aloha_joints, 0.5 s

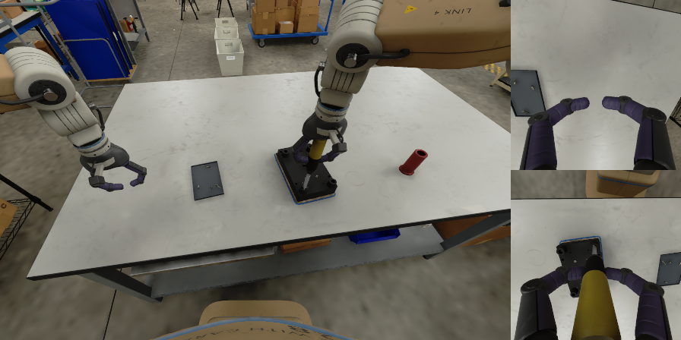R joints 114 8 -117 77 -70 27 64, 458 -144 177, 0 3 -100, -9 100 3, 23, tips 0 -22 130, 0 18 131. L joints 105 41 -115 90 -74 10 67, 427 347 109, 0 0 -100, -33 94 0, 17, tips 0 17 130, 0 -16 131. Torso joints 470. Base. Head 0 50. Camera 102 2 574, 64 0 -77, 0 -100 0
[1.828, 0.721, -2.000, 1.568, -1.293, 0.169, 1.164, 0.13, 0.000, 0.017, 0.130, 0.000, -0.016, 0.131, 1.983, 0.139, -2.043, 1.338, -1.219, 0.465, 1.110, 0.18, 0.000, -0.022, 0.130, 0.000, 0.018, 0.131, 0.470, 0.000, 0.000, 0.000, 0.001, 0.873]

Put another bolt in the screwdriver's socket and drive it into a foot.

[1.828, 0.721, -2.000, 1.569, -1.293, 0.169, 1.164, 0.13, 0.000, 0.017, 0.130, 0.000, -0.017, 0.130, 1.969, 0.138, -2.044, 1.338, -1.212, 0.452, 1.114, 0.07, 0.000, -0.002, 0.117, 0.000, -0.011, 0.111, 0.470, 0.000, 0.000, 0.000, 0.001, 0.873]
